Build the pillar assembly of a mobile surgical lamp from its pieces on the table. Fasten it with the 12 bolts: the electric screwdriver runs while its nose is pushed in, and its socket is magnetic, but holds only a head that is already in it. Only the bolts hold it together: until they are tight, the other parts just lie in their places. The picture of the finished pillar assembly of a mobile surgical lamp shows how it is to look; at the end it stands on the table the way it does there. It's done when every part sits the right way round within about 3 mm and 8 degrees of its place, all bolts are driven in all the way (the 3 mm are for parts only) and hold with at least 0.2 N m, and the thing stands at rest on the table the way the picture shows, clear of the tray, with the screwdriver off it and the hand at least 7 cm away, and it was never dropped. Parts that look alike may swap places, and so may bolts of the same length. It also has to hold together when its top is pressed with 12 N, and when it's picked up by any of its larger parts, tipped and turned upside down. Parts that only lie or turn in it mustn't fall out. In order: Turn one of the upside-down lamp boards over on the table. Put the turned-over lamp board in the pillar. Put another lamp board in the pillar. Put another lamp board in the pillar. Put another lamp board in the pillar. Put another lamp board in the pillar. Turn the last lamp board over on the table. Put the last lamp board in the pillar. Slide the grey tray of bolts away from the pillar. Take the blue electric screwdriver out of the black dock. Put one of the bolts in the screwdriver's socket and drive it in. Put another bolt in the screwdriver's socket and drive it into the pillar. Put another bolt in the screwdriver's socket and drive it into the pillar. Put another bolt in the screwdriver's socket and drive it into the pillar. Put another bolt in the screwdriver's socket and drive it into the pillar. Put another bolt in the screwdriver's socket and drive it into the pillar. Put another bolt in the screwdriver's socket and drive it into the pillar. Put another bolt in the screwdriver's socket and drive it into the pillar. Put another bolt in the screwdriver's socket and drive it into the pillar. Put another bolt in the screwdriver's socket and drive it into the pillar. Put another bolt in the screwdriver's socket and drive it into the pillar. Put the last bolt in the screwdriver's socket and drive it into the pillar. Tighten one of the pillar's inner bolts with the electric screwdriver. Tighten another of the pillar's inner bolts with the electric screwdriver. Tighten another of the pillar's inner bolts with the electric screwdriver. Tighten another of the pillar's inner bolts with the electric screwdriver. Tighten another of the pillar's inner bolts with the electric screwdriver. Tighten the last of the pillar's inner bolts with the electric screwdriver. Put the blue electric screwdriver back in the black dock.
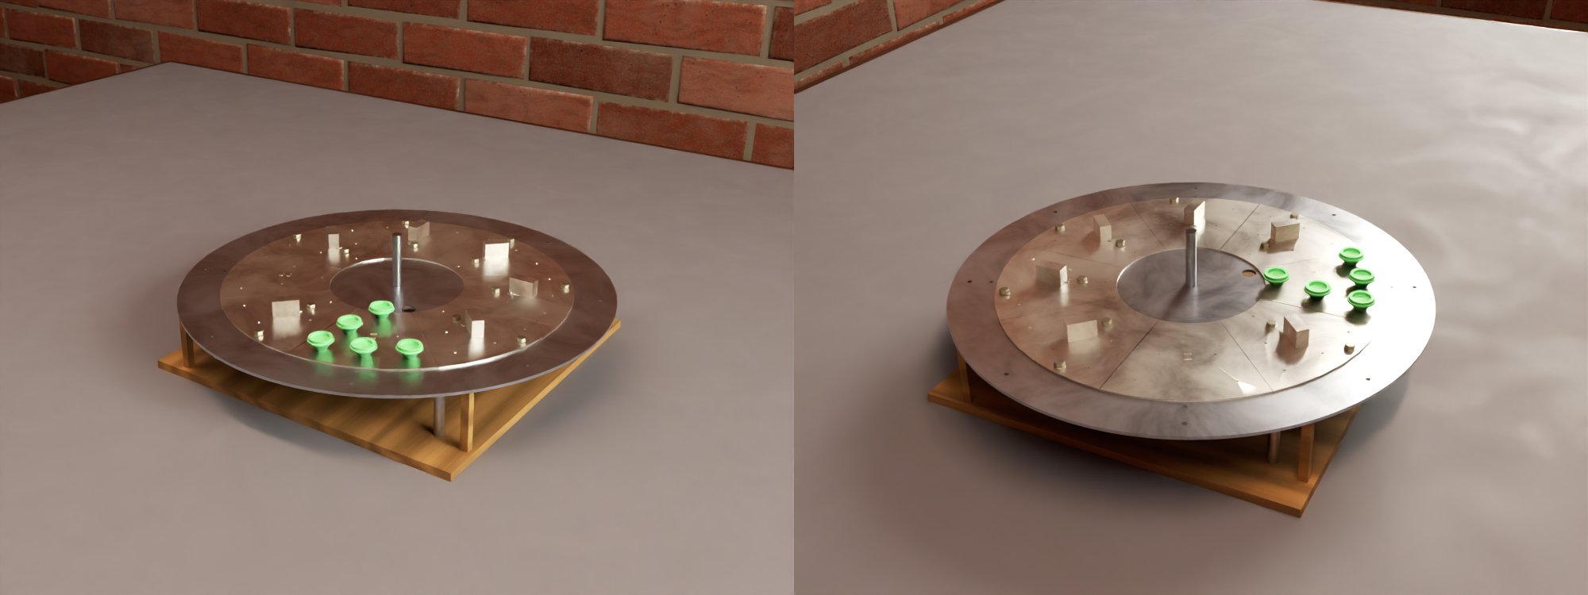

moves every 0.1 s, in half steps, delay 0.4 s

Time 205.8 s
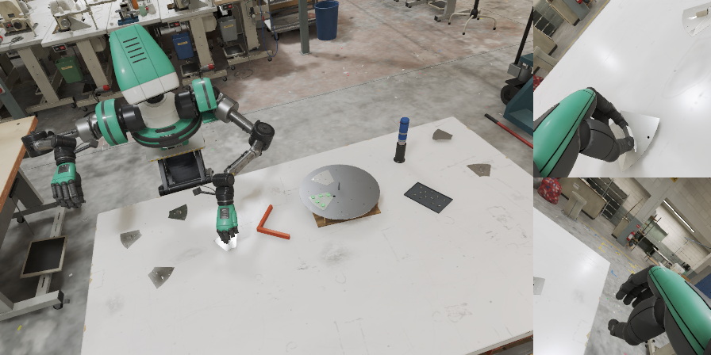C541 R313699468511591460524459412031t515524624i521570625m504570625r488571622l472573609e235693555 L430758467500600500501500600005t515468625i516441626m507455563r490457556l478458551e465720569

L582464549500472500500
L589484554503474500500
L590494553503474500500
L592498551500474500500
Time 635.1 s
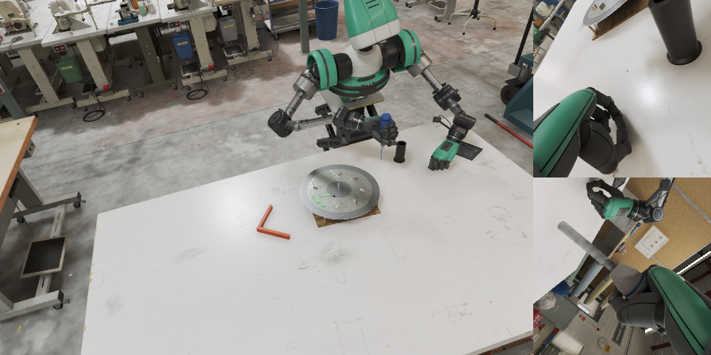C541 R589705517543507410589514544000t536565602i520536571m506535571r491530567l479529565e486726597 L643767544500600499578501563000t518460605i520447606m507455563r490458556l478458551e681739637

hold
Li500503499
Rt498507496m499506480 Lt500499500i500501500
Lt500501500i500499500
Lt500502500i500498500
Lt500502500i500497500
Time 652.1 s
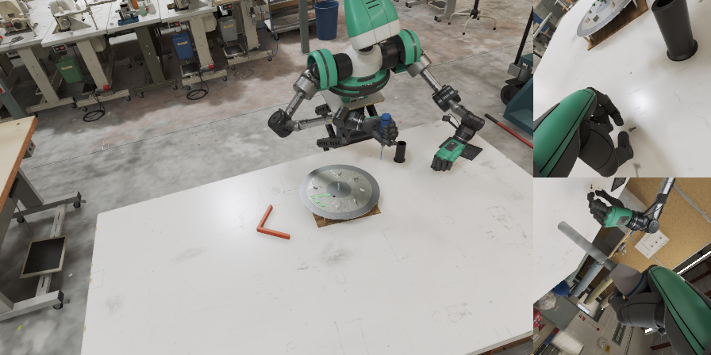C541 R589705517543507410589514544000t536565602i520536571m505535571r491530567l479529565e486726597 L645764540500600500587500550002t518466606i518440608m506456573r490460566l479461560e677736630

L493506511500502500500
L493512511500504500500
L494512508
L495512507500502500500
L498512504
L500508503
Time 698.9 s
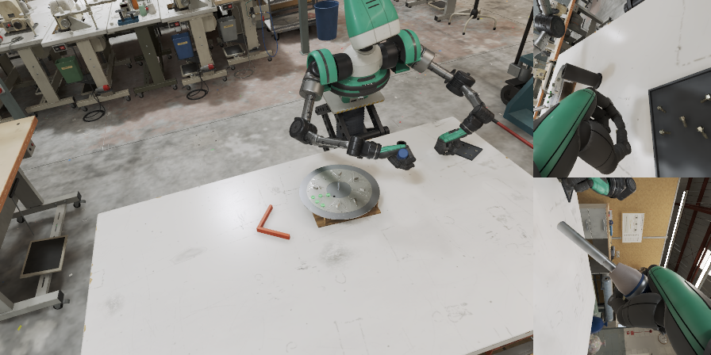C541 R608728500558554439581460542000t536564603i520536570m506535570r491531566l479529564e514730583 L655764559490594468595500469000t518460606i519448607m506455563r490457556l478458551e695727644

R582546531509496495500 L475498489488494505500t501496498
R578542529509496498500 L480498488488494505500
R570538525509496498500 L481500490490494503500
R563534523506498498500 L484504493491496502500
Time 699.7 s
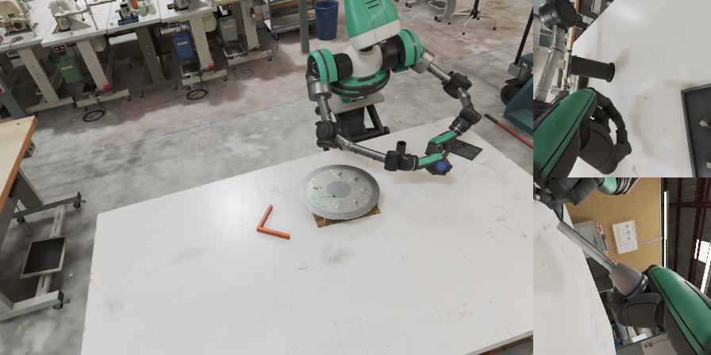C541 R643746509567558454574446540000t536564603i520536570m506535570r491531566l479529564e541734584 L645764553489586451598500479000t518460606i519448607m506455563r490457556l478458551e694731648

R504510523 L498504501
Re490504500 L501502502
hold
hold
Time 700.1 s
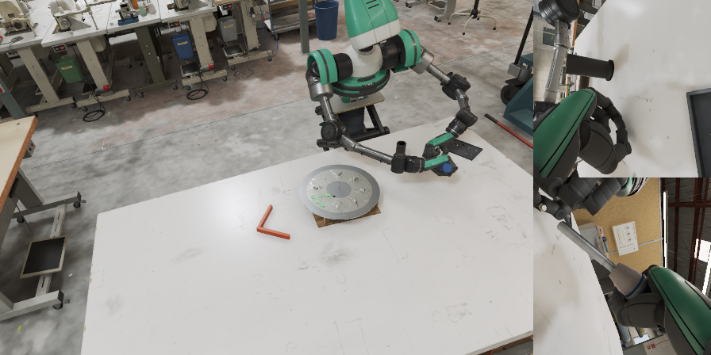C541 R648752514568558455574445539000t536564603i520536570m506535570r491531566l479529564e544736586 L643765552489585448598500480000t518460606i519448607m506455563r490457556l478458551e694733648

Rm500508486
hold
hold
L498502501
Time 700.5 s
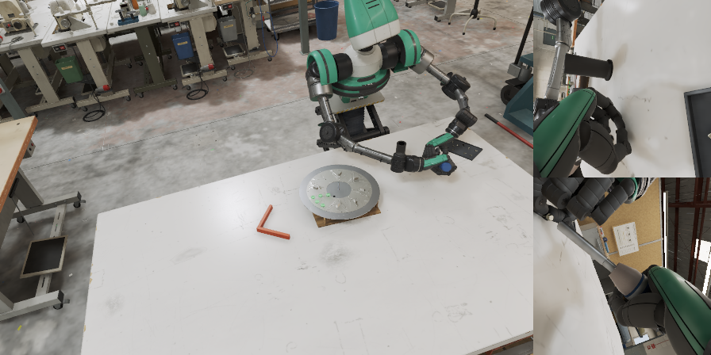C541 R649753516568558455574445539000t536564603i520536570m505535570r491531566l479529564e542738587 L643766552489584448598500480000t518460606i519448607m506455563r490457556l478458551e694733649

hold
hold
L498504501
hold
Lt500496499
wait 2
Rl499510484
Rm500508487
hold
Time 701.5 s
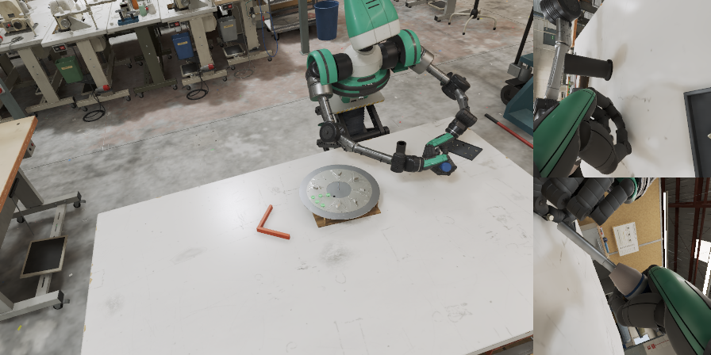C541 R649753516568558455574445539000t536564603i520536570m505535570r491531566l479529564e542738587 L643766552489584447598500480000t518460606i519448607m506455563r490457556l478458551e694733649

R500498500
hold
hold
hold
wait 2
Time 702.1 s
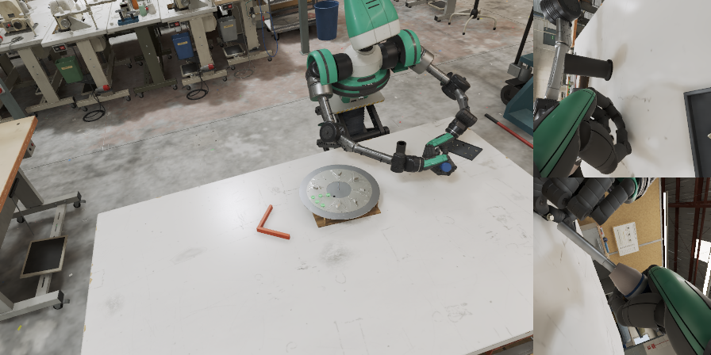C541 R649753516568558455574445539000t536564603i520536570m506535570r491531566l479529564e542738587 L643766552489584447598500480000t518460606i519448607m506455563r490457556l478458551e694733649

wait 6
Rm501508487
hold
hold
hold
Rm500508487
hold
hold
R498500504
R498502507r499510486
R496504508
R498502507m499508487 Li501506496
R499502506 L498502501
R501500504
R501500504
R501500504
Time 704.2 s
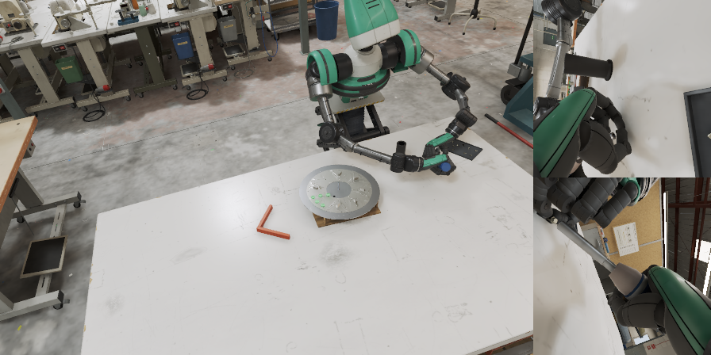C541 R648754518568558455574445539000t536564603i520536570m506535570r491531566l479529564e541739588 L643766552489584447598500480000t518460606i519448607m506455563r490457556l478458551e694733649

R501502504
R502504506
R504504507
R504506507
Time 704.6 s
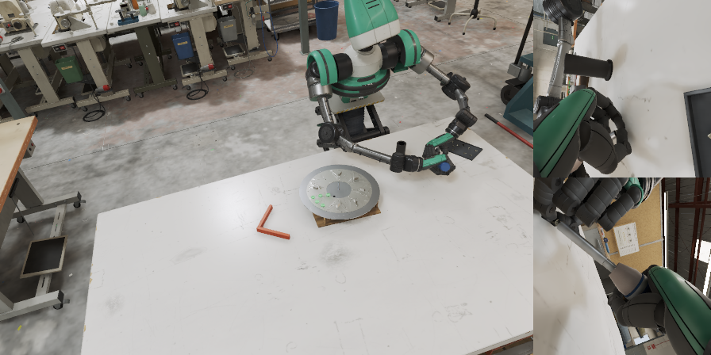C541 R648754518568558455574445539000t536564603i520536570m505535570r491531566l479529564e541740588 L643766552489584447598500480000t518460606i519448607m506455563r490457556l478458551e694733649

R504506507m500508487
R504506507
R504506507
R505504506
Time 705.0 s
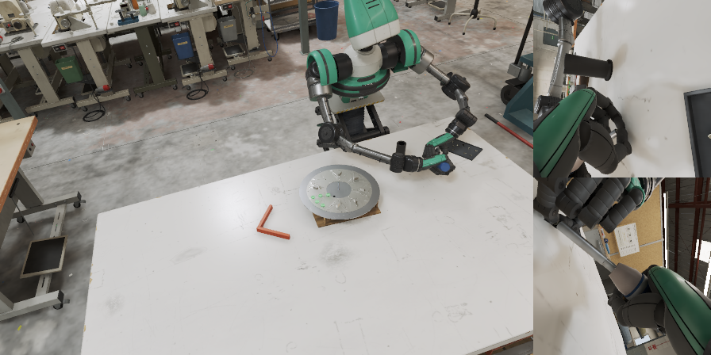C541 R649755519568559456573445539000t536564603i520536570m505535570r491531566l479529564e541740588 L643766552489584447598500480000t518461606i519448607m506455563r490457556l478458551e694733649

Li501505497
R501504507
R500502503
R500498497
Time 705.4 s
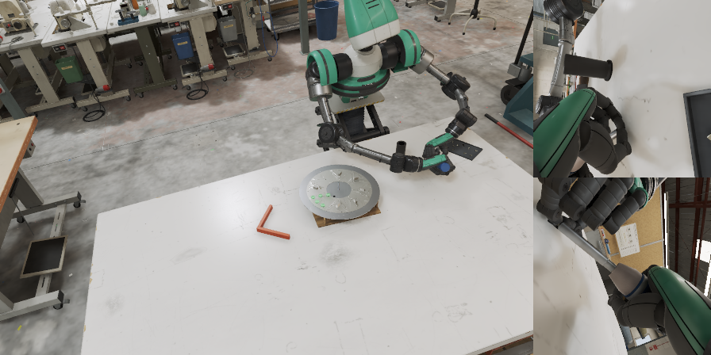C541 R649756520568559456573445539000t536564603i520536570m505535570r491531566l479529564e541740589 L643766552489584448598500480000t517461606i519448607m506455563r490457556l478458551e694733649

R499496496
R497494497
R497492497
R496494495 Li501504498
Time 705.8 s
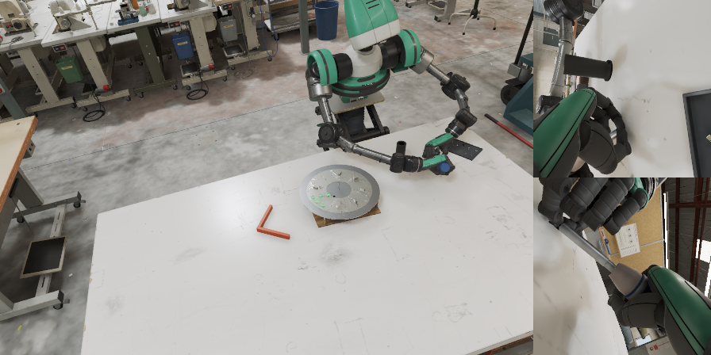C541 R649756520568559457573445539000t536564603i520536570m505535570r491531566l479529564e541740589 L643766552489584447598500480000t517460606i519448606m506455563r490457556l478458551e694733649

R497496497m501508487 Lt501498500i501502499m500500501r500501501l500500501
Rr499510485 Lm500500503r500501502l500501502
Lm500501503r500501503
R500498500 Ll501501502
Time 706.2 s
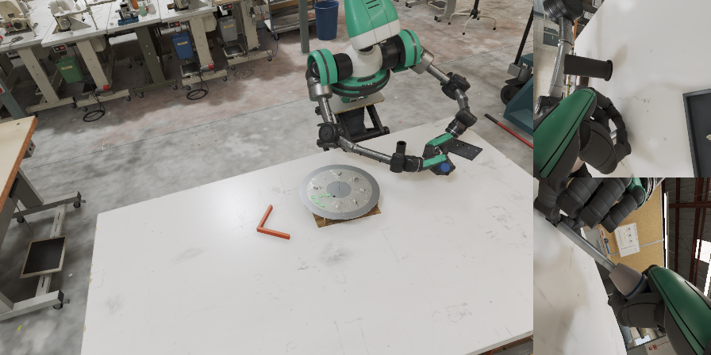C541 R649755519568559456574445539000t536564603i520536570m505535570r491531566l479529564e541740588 L643766552489584447598500480000t517460606i519448607m506455563r490457556l478458551e694733649

Lm500500501
Rm500508487 Lm500500501r500500501
R499496498
R499494496
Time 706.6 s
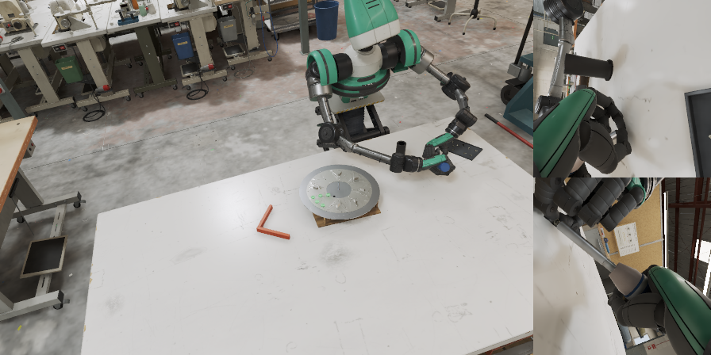C541 R648755519568558455574445539000t536564603i520536570m506535570r491531566l479529564e541740588 L643766552489584447598500480000t518460606i520448607m506456565r490458558l478459553e693733648

R499494496
R499494496m499508487r498510485
R499494496
Lt501498499
hold
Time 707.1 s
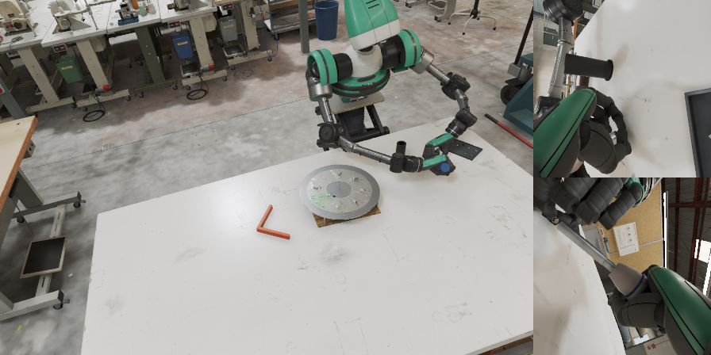C541 R648754518568558455574445539000t536564603i520536570m506535570r491531566l479529564e541740588 L643766552489584447598500480000t518460606i520448607m506456567r490458559l479459554e693733648

hold
hold
hold
Rr499510485
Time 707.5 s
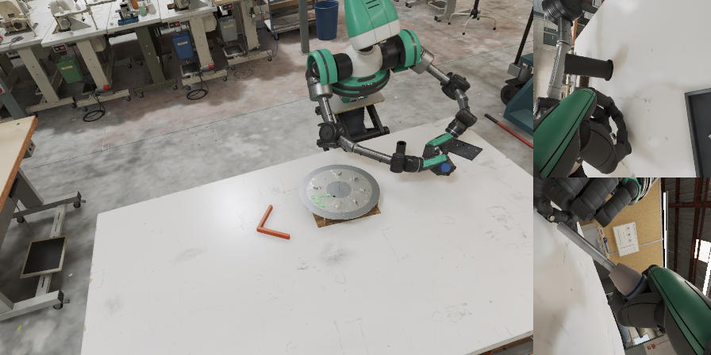C541 R648754517568558455574445539000t536564603i520536570m505535570r491531566l479529564e542739588 L643766552489584447598500480000t518460606i520448607m506456567r490458559l479459554e693733648

Li500502499
hold
R498498501m500509487
hold
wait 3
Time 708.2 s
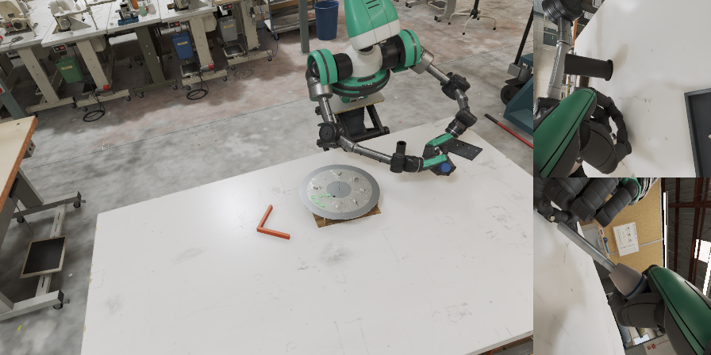C541 R648754517568558455574445539000t536564603i520536570m505535570r491531566l479529564e542739588 L643766552489584447598500480000t518460606i520448607m506456567r490458559l479459554e693733649

hold
hold
Li500502499
Rm501508487
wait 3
Rm500508487
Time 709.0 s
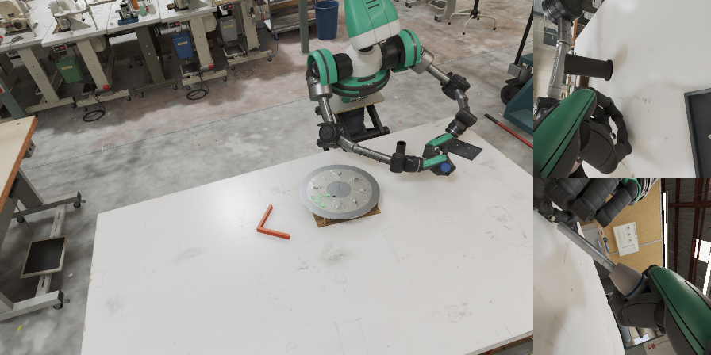C541 R648754517568558455574445539000t536564603i520536570m505535570r491531566l479529564e542739588 L643766552489584447598500480000t518460606i520448607m506456567r490458559l479459554e694733649

Rr499510485
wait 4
R501500504m499508487
R501502507
R501502507
R502502506
R501502504
R501500504
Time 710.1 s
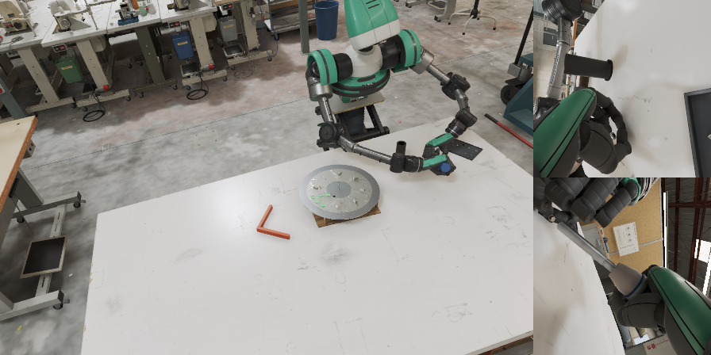C541 R648754517568558455574445539000t536564603i520536570m506535570r491531566l479529564e542739588 L643766552489584447598500480000t518460606i520448607m506456567r490458559l479460554e694733649

R500500503m500508487
R500502503 Lt501497499
R501504504
R502502506
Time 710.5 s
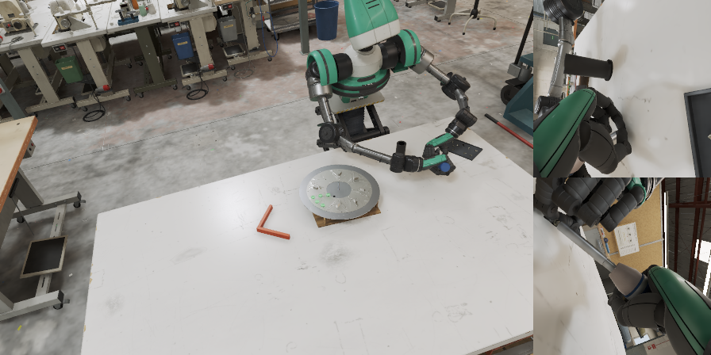C541 R649755519568558455574445539000t536564603i520536570m505535570r491531566l479529564e541740589 L643766552489584447598500480000t518460606i520448607m506456567r490458559l479459554e694733649

R504502507
R505504506
R505504509
R505504509
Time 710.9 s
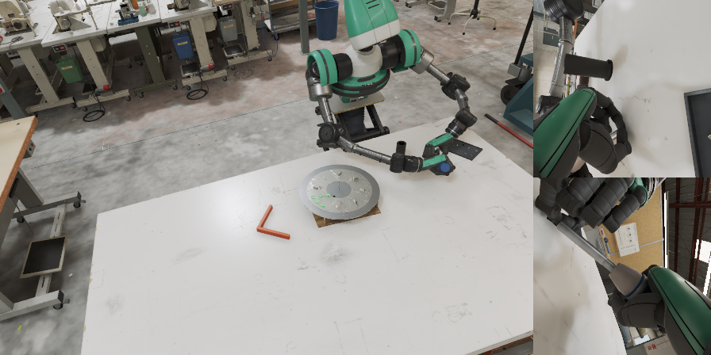C541 R649755519568558455574445539000t536564603i520536570m505535570r491531566l479529564e541740589 L643766552489584448598500480000t518460606i520448607m506456567r490458559l479459554e694733649

hold
R504504507
R501504507
R498502504
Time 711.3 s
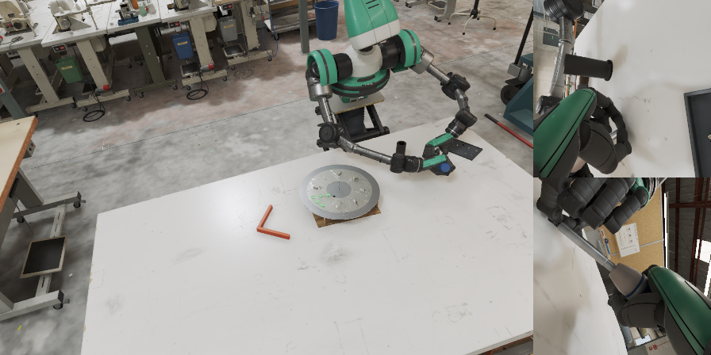C541 R649756520568559456573445539000t536564603i520536570m505535570r491531566l479529564e542740589 L643766552489584448598500480000t518460606i520448607m506456567r490458559l479459554e694733649

R498500501
R500498500i502508486
R500498500
R499496498m501508486
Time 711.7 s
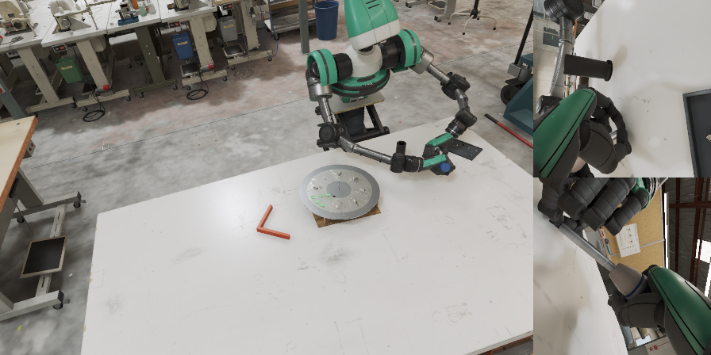C541 R649756520568559456573445539000t536564603i520536570m505535570r491531566l479529564e541741589 L643766552489584448598500480000t518460606i520449606m506456567r490458559l479459554e694733649

hold
R499496498
hold
hold
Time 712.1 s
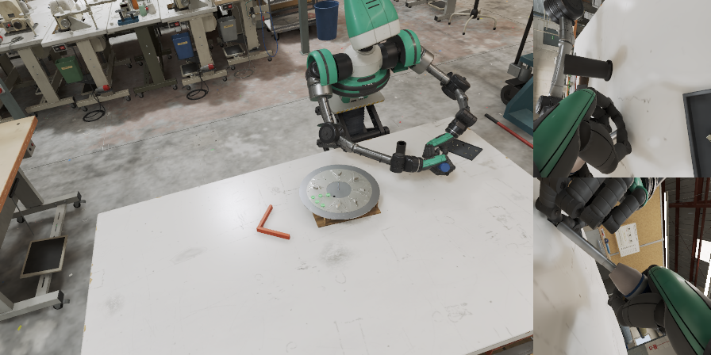C541 R649756519568559456574445539000t536564603i520536570m505535570r491531566l479529564e541740589 L643766552489584448598500480000t518460606i520449606m506456567r490458559l479459554e694733649

R497498500m500508487
hold
hold
R500498500i501508487
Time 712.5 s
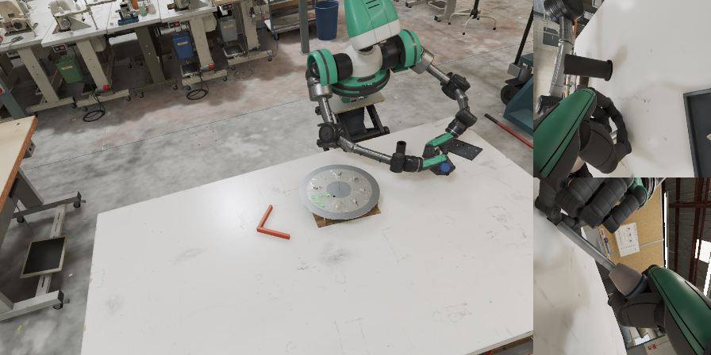C541 R649755519568559455574445539000t536564603i520536570m506535570r491531566l479529564e541740589 L643766552489584448598500480000t518459606i520449607m506456567r490458559l479459554e694733649

R500496497m499508487
R501492494
R498492494
R499494496
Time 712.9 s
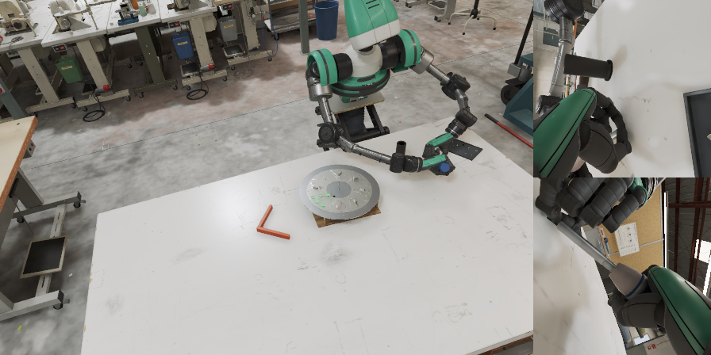C541 R649755519568558455574445539000t536564603i520536570m506535570r491531566l479529564e541740589 L643766552489584448598500480000t518459606i520449607m506456567r490458559l479459554e694733649

R499496498
Li500502500
hold
hold
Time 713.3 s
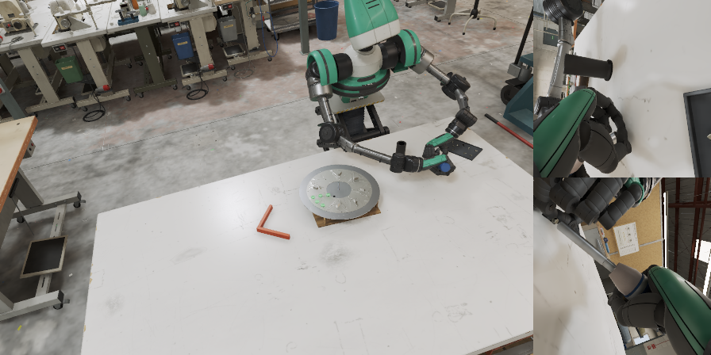C541 R648754518568558455574445539000t536564603i520536570m505535570r491531566l479529564e542740588 L643766552489584448598500480000t518459606i520449607m506456567r490458559l479459554e694733649

Lt501497499
hold
hold
Rm500508487
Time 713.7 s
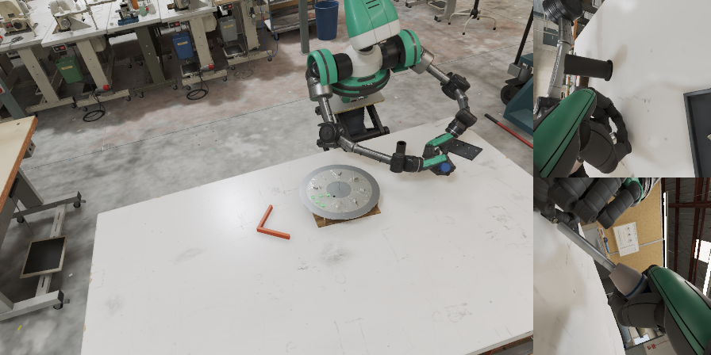C541 R648754518568558455574445539000t536564603i520536570m505535570r491531566l479529564e542740588 L643766552489584448598500480000t518459606i519449607m506456567r490458559l479459554e694733649

hold
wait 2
Li500503499
hold
hold
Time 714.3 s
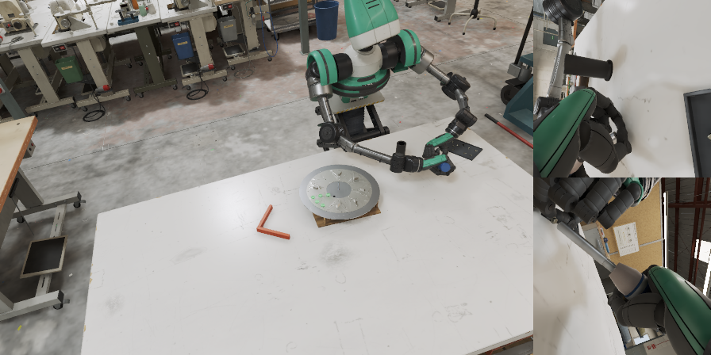C541 R648754518568558455574445539000t536564603i520536570m505535570r491531566l479529564e542740588 L643766552489584448598500480000t518459606i519449607m506456567r490458559l479459554e694733649

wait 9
Rm501508487
hold
R498500501
R497500503
R498500504
R501500504m500508487
R501502504e496498498
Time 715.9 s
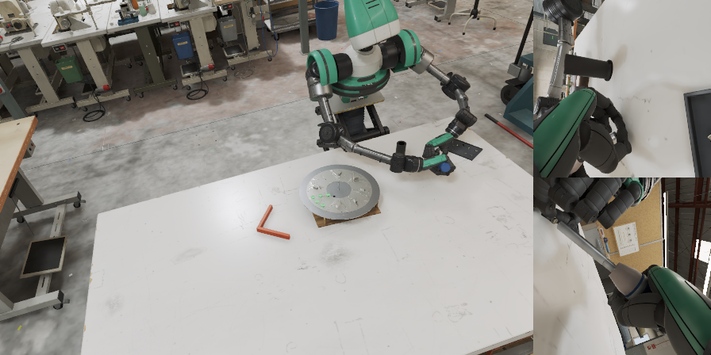C541 R648754518568558455574445539000t536564603i520536570m506535570r491531566l479529564e542740588 L643766552489584448598500480000t518459606i519449607m506456567r490458559l479459554e694733649

hold
R500500503
R501500504m499508487
R501502504
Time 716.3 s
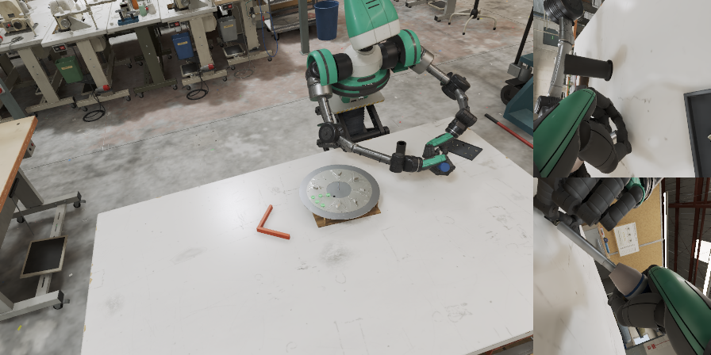C541 R648755518568558455574445539000t536564603i520536570m506535570r491531566l479529564e541740589 L643766552489584448598500480000t518459606i519449607m506456567r490458559l479459554e694733649

R502504506
R504504507
R505506509
R505506509l499510483
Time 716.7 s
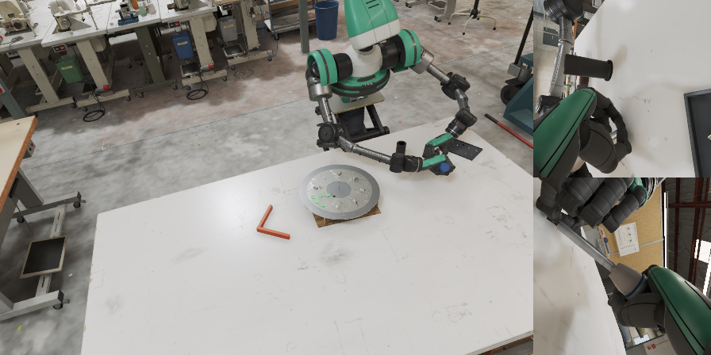C541 R648755519568558455574445539000t536564603i520536570m506535570r491531566l479529564e541740589 L643766552489584448598500480000t518459606i519449607m506456567r490458559l479459554e694733649

hold
R504504507
hold
R501504507m500508486
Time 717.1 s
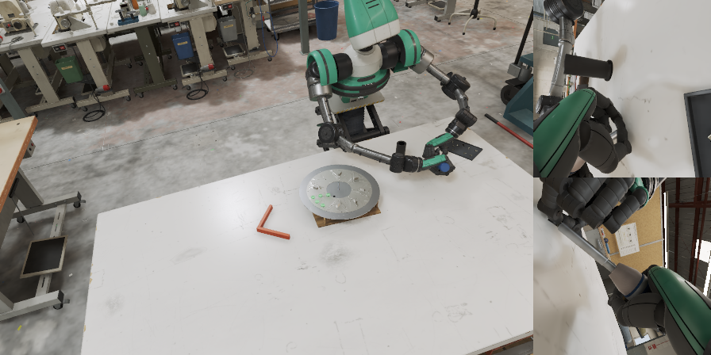C541 R649756519568559456574445539000t536564603i520536570m505535570r491531566l479529564e541740589 L643766552489584448598500480000t518459606i519449607m506456567r490458559l479459554e694733649

R498502504
R498500501
R499498498 Lt500496499
R497496500
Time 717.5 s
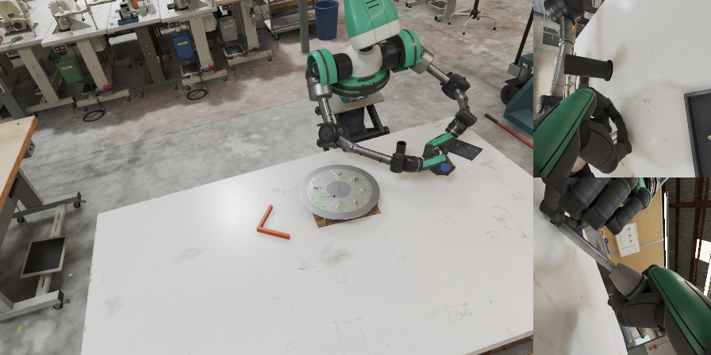C541 R649756520568559456574445539000t536564603i520536570m505535570r491531566l479529564e541740589 L643766552489584448598500480000t518460606i519449607m506456567r490458559l479459554e694733649

R497496500m501508487 Lt500497499
R497496497
hold
Lt500496498
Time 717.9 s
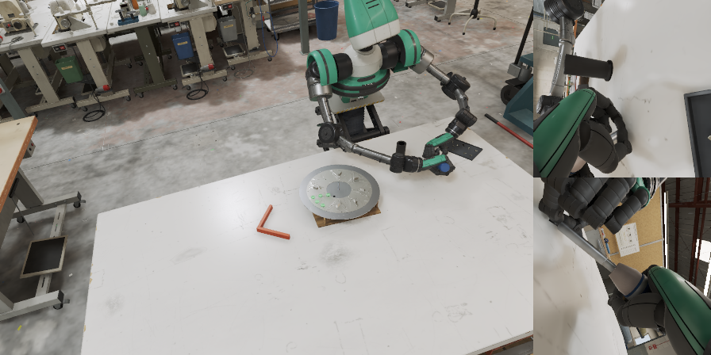C541 R649756520568559456574445539000t536564603i520536570m505535570r491531566l479529564e541740589 L643766552489584448598500480000t519460606i519449607m506456567r490458559l479459554e694733649

hold
Rm500508487
hold
hold
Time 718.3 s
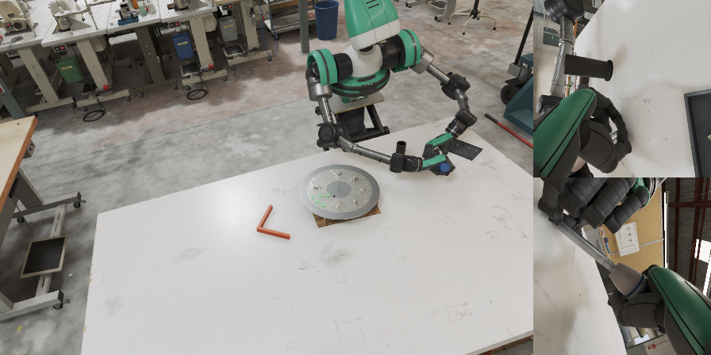C541 R649755519568558455574445539000t536564603i520536570m506535570r491531566l479529564e541740589 L643766552489584448598500480000t518459606i519449607m506456567r490458559l479459554e694733649

hold
Rm499508487
Rl500510484
Lt500497498
L500504500t500498499i500501499
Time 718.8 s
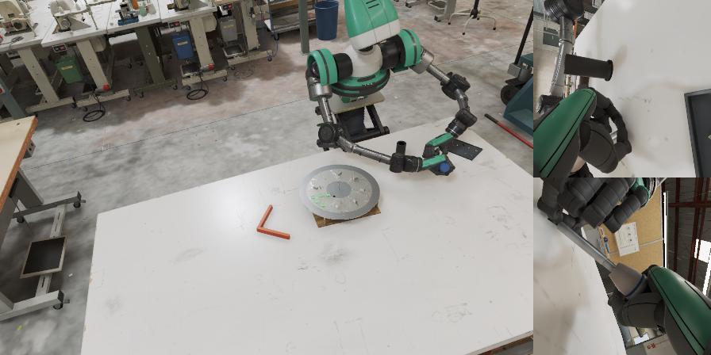C541 R649755519568558455574445539000t536564603i520536570m505535570r491531566l479529564e541740589 L643766552489584448598500480000t518459606i519449607m506456567r490458559l479459554e694733649

Lt500501500i500499500
hold
Ri501508486l499510484 Lt500502500i500498500
Lt500503501i499497501
Lt500505501i499496501
Rm500508487 Lt500508502i499492501m500500502r500500502l500500502
Lt500508502i499491502m500502504r500502503l500502503
